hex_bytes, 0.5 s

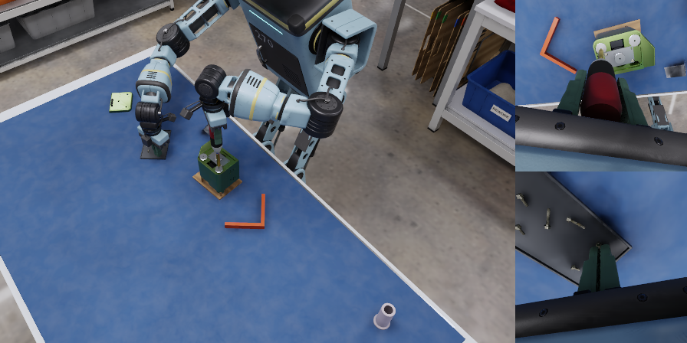R -364 1314 1142, 0 100 1, 80 0 -61, 2. L -119 1030 965, 0 100 0, -33 0 94, 37. Base. Camera 1329, 1 78 63, 100 -1 0

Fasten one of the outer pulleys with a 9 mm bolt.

800800800800800800FF3803807879800800800BFF800800800
